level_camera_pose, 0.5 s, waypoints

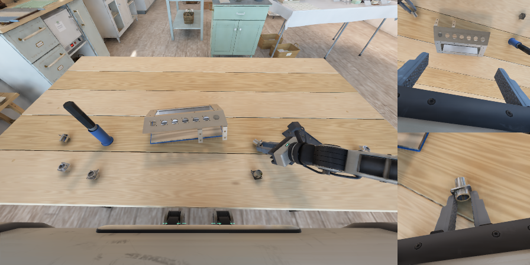R 255 475 264, -40 72 56, 82 0 58, 24. L -52 -28 288, 0 100 0, -100 0 0, 110. Base. Head 0 55. Camera 500, 0 82 57, 100 0 0
R564619316460572556582500558024 L487493322500600500400500500110 B500500500 E500500

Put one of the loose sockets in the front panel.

R555586319464589529585518550000
